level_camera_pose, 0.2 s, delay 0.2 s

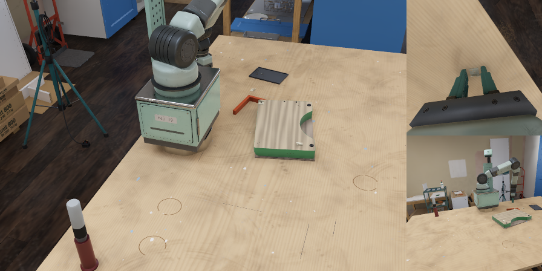R -49 972 1759, 0 100 0, -62 0 79, 31. Camera 1749, -3 58 81, 100 5 0
R488743690500600500438500579031

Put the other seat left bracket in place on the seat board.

R488744690500600500438500579031
